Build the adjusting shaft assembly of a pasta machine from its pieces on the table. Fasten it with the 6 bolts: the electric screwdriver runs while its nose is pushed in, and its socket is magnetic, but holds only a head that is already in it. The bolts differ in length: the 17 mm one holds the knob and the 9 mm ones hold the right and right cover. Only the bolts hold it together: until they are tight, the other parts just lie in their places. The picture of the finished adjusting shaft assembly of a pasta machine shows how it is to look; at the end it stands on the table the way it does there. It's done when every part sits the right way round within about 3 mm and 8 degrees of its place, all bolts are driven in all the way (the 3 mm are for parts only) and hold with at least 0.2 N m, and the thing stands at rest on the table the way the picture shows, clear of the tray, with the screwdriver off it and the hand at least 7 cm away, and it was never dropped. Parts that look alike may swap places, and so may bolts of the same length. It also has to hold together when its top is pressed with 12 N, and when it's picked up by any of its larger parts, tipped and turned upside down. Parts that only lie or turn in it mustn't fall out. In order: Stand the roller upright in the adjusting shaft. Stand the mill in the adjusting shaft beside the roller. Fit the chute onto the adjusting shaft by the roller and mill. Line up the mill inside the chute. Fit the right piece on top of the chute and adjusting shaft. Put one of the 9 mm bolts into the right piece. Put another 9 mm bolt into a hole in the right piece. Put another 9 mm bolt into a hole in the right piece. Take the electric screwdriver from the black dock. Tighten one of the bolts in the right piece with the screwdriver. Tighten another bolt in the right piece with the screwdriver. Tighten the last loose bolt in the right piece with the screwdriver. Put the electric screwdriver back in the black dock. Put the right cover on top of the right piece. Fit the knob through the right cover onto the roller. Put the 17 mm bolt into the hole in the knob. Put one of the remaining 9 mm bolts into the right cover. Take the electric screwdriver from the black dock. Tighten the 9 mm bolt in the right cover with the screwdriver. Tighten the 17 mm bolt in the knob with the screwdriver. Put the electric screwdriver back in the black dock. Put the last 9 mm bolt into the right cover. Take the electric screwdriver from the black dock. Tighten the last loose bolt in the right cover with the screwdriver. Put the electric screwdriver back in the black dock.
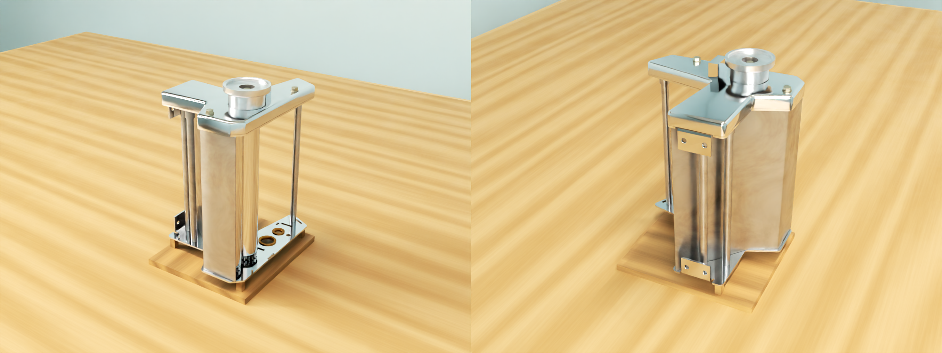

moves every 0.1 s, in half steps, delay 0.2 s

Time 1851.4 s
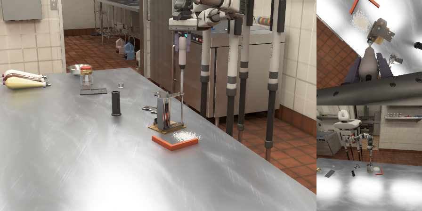C517 R524580686498600492401499516035e588541752

hold
hold
hold
hold
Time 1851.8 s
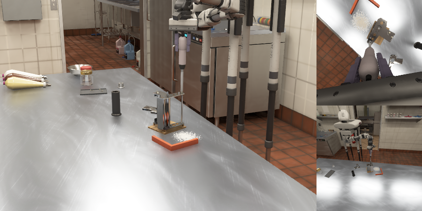C517 R524580686498600492401499516035e588541752

hold
hold
hold
hold
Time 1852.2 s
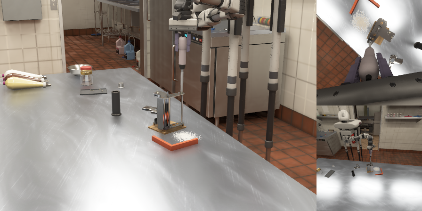C517 R524580686498600492401499516035e588541752

hold
hold
hold
hold
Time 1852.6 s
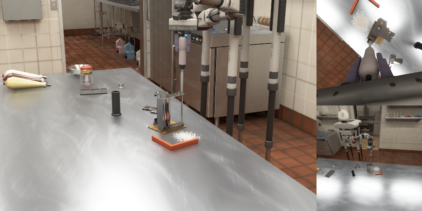C517 R524580686498600492401499516035e588541752

hold
R500502498
R500504500
R498506500
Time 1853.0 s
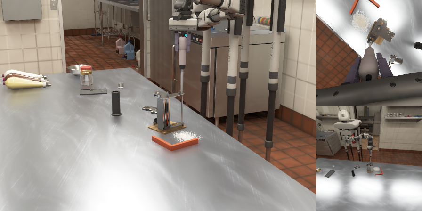C517 R524580686498600492401499516035e588541752

R498508498
hold
R500506498
R502508500
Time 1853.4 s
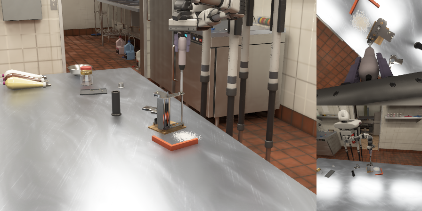C517 R524580686498600492401499516035e588542752

hold
R500508500
hold
R498508498
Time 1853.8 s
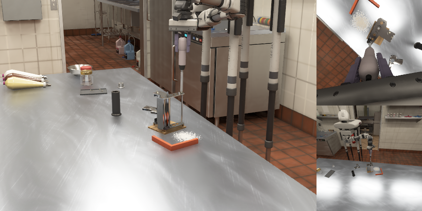C517 R524581686498600491401499516035e588542752

R498508498
R498508498
R500508496
hold
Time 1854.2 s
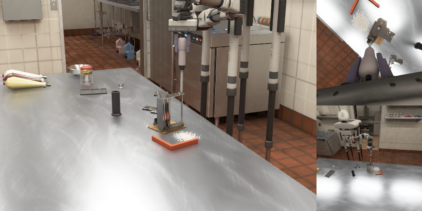C517 R524581686498600491401500516035e588542752

R502510498
hold
R500508500
hold
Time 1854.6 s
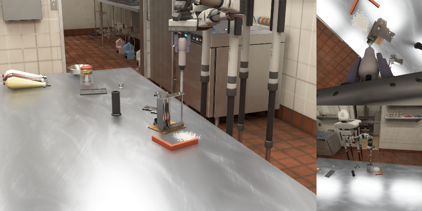C517 R524581686498600492401499516035e588542752

hold
R498510498
hold
hold
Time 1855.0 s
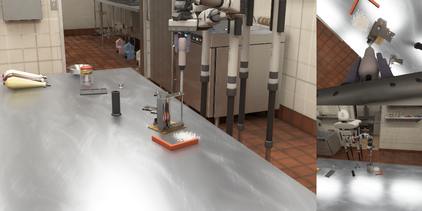C517 R524581686498600491401499516035e588542752

R500508496
hold
R500510498
hold
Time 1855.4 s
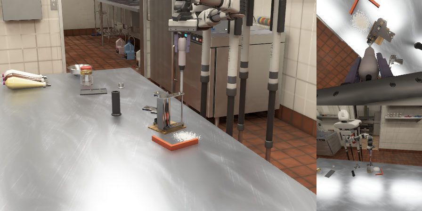C517 R524581686498600492401499516035e588542752

hold
hold
hold
hold
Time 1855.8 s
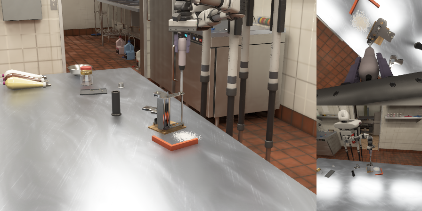C517 R524581686498600492401499516035e588542752

hold
hold
hold
hold
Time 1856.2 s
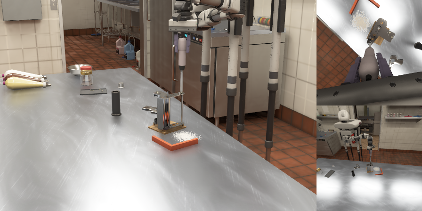C517 R524581686498600492401499516035e588542752

hold
hold
hold
hold
